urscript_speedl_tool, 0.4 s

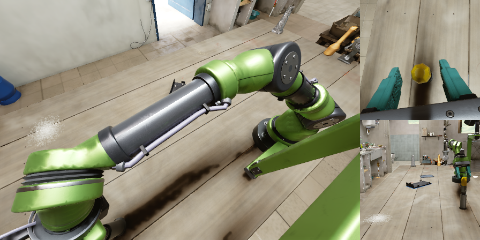R -193 317 -75, -38 82 -43, -74 1 67, 60. Camera 531, 0 85 52, 100 0 0

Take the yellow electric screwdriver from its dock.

speedl(in_tool([-0.021, 0.000, 0.069, 0.00, -0.12, -0.01]), a=5)
rq_move(91)
